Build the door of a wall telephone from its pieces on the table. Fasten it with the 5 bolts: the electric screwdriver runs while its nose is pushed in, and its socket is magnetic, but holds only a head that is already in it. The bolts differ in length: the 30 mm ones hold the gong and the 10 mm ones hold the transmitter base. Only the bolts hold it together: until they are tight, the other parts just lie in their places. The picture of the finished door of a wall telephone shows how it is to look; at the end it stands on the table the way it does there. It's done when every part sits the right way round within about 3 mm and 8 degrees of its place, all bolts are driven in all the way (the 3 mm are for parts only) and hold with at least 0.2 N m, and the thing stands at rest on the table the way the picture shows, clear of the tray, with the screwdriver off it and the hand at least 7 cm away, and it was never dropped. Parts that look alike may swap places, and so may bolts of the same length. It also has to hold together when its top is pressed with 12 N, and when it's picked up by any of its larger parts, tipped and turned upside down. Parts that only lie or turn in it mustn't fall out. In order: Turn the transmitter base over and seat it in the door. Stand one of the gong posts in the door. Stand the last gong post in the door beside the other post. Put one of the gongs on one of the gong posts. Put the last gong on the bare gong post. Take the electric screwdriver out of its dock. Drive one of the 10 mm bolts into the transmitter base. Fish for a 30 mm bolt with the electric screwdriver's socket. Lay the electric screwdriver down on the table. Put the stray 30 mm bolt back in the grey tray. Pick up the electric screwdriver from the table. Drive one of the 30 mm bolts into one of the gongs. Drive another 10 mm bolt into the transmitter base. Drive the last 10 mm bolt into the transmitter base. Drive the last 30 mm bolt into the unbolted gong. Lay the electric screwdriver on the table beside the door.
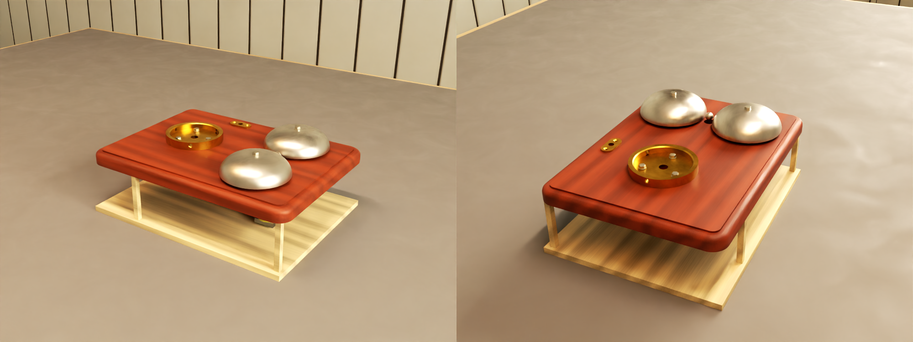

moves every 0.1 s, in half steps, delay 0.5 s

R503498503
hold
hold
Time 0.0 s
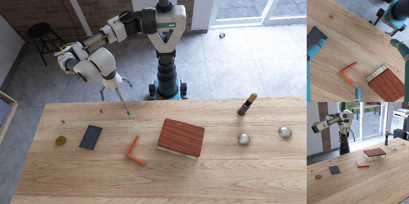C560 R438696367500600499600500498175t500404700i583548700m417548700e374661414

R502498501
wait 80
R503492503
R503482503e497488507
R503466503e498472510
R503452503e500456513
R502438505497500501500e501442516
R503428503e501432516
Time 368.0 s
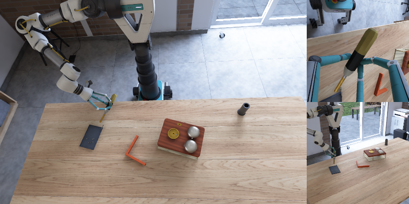C560 R406747386562578489560445442018t500475698i503510695m496510695e316645460

hold
R504496502
hold
hold
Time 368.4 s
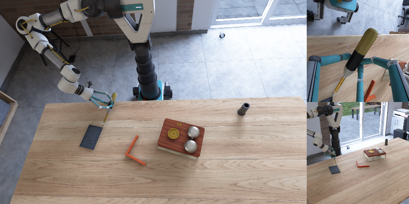C560 R407749389566575491565438456018t500475698i503510695m496510695e316646461

hold
hold
hold
hold
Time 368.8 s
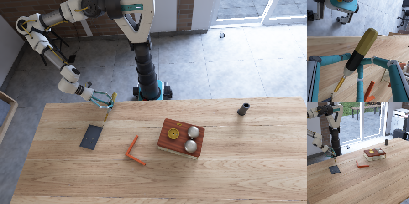C560 R407749389566574491565437457018t500475698i503510695m496510695e316646460

Ri479479487
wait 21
R500498500
R501500498
R498504495
R499506493499500502500
R497506492
R497506492
R498504495499502502500
R500502496
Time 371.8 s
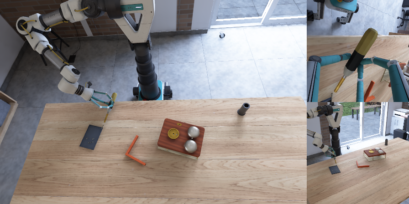C560 R407749389566574492565437457018t500475698i503510695m496510695e316647460

hold
R502498501
hold
hold
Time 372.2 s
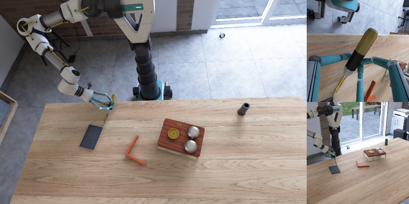C560 R407751387566575491565438457018t500475698i503510695m496510695e317648460

Ri479480487
hold
hold
hold
hold
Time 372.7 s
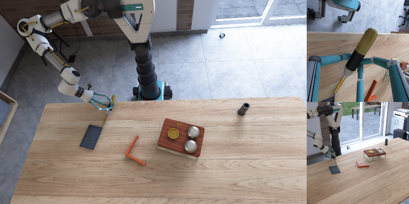C560 R406752387565575491565438457018t500475698i503510695m496510695e317648459

hold
R502496501
R502496496500498500500
R501496494
R500496491
R501496494e502498492
R501496494
R501496494500500500500
R501494494
hold
R501492498
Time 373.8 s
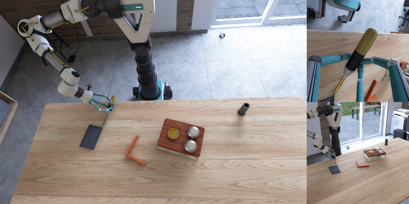C560 R406752386566575491566438458018t500475698i503510695m496510695e317649459

R501492498
R499492497
R499492497
hold
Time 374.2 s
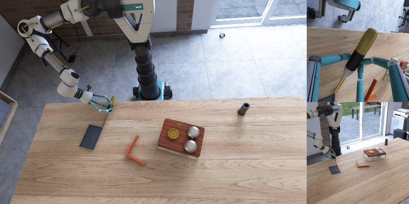C560 R406752384566575491566438457018t500475698i503510695m496510695e317649458

R501494498
hold
R502496501
hold
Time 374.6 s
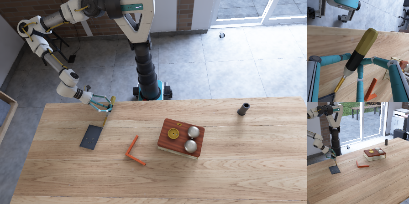C560 R405751384566575491565438457018t500475698i503510695m496510695e317649457

hold
hold
hold
hold
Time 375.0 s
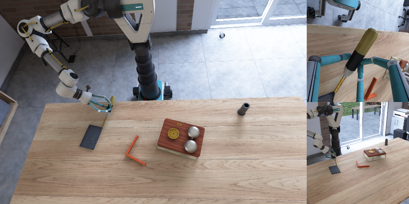C560 R405750383566575491565437457018t500475698i503510695m496510695e317649457

hold
hold
hold
hold
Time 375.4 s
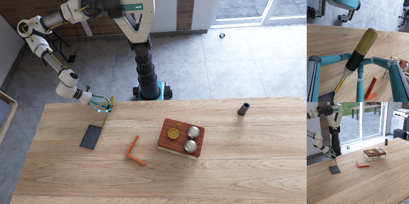C560 R405750383566575491565437458018t500475698i503510695m496510695e317649457

Rm522480487
hold
hold
hold
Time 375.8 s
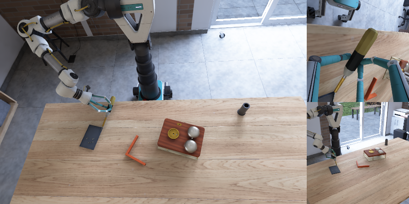C560 R405750383566575491565438457018t500475698i503510695m496510695e317649457

hold
hold
hold
hold
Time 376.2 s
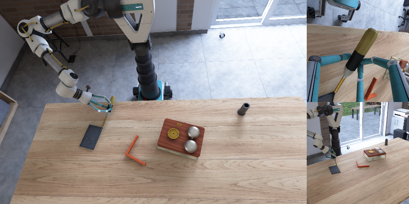C560 R405750383566575491565438457018t500475698i503510695m496510695e317649457

hold
hold
hold
hold
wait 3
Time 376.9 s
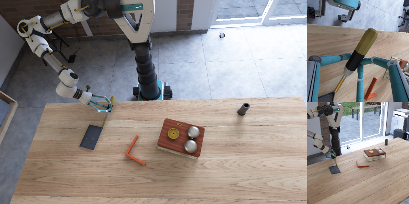C560 R405750383566575491565438457018t500475698i503510695m496510695e317649457

hold
hold
hold
hold
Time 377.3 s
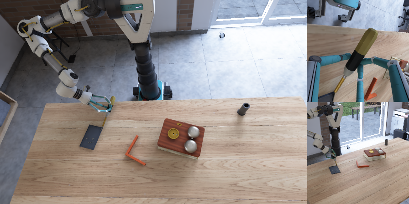C560 R405750383566575491565438457018t500475698i503510695m496510695e317649457

hold
hold
hold
hold
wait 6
